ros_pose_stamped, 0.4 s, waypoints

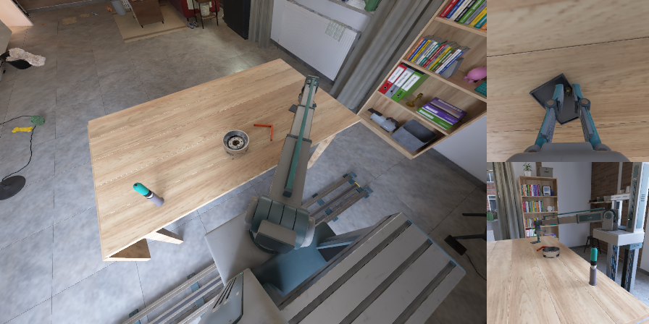R 612 -683 27, 0 0 -100, 6 100 0, 16. Base. Camera 14 136 844, 45 -26 -85, -50 -87 0
pose: {position: {x: 0.6120, y: -0.6826, z: 0.0266}, orientation: {x: -0.032, y: -0.999, z: 0.002, w: 0.002}}
gripper: {position: 0.0156}
base: {forward: 0.0000, left: 0.0000, turn_left: 0.000}

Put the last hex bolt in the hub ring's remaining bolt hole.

pose: {position: {x: 0.6120, y: -0.6827, z: 0.0195}, orientation: {x: -0.032, y: -0.999, z: 0.002, w: 0.002}}
